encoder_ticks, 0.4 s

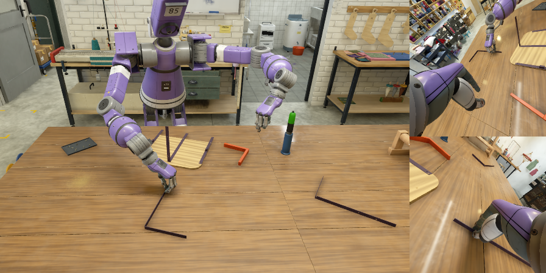R joints 79 21 -53 57 74 -57 -42, 623 -86 775, 0 0 -100, 51 86 0, 0, tips 15 39 124, 21 51 126, 4 52 124, -13 52 122. L joints 122 59 -97 69 124 -65 -58, 579 330 979, 0 0 -100, -50 87 1, 10, tips 15 -28 124, 15 -65 126, 7 -43 74, -10 -41 66. Torso joints 414. Base. Camera 1540 -179 1547, -83 23 -50, 25 97 2
2952,2292,1450,2701,2886,1394,1568,0,15,39,124,21,51,126,4,52,124,-13,52,122,3431,2723,943,2832,3460,1303,1385,10,15,-28,124,15,-65,126,7,-43,74,-10,-41,66,414,0,0,2048

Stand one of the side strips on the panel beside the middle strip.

2921,2342,1456,2781,2882,1390,1595,0,16,51,120,20,43,123,4,51,124,-12,48,120,3431,2723,943,2832,3460,1303,1385,10,15,-29,124,15,-64,126,6,-43,74,-10,-41,66,414,0,0,2048
